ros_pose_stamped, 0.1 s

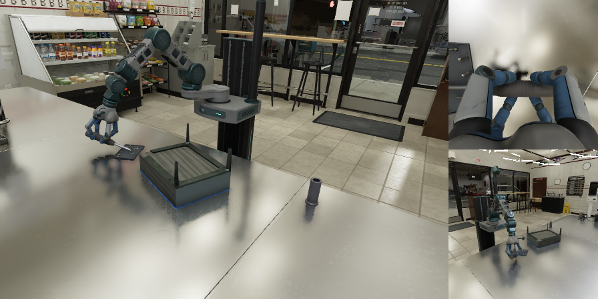R 704 -203 818, 30 -19 -94, -25 -96 12, 44, tips 0 -32 155, 31 0 155, 0 31 155, -30 0 155. Base. Camera 1423 970 1358, -76 -50 -41, -57 82 5
pose: {position: {x: 0.7037, y: -0.2031, z: 0.8180}, orientation: {x: 0.977, y: -0.114, z: 0.161, w: 0.080}}
gripper: {position: 0.0440}
thumb: {thumb_x: 0.0000, thumb_y: -0.0321, thumb_z: 0.1552}
index: {index_x: 0.0312, index_y: 0.0000, index_z: 0.1551}
middle: {middle_x: 0.0000, middle_y: 0.0308, middle_z: 0.1554}
ring: {ring_x: -0.0304, ring_y: 0.0000, ring_z: 0.1550}
base: {forward: 0.0000, left: 0.0000, turn_left: 0.000}

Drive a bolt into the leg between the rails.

pose: {position: {x: 0.7002, y: -0.1987, z: 0.8189}, orientation: {x: 0.976, y: -0.114, z: 0.167, w: 0.083}}
gripper: {position: 0.0291}
thumb: {thumb_x: 0.0000, thumb_y: -0.0114, thumb_z: 0.1459}
index: {index_x: -0.0018, index_y: -0.0020, index_z: 0.1361}
middle: {middle_x: 0.0030, middle_y: -0.0012, middle_z: 0.1374}
ring: {ring_x: 0.0006, ring_y: -0.0020, ring_z: 0.1381}
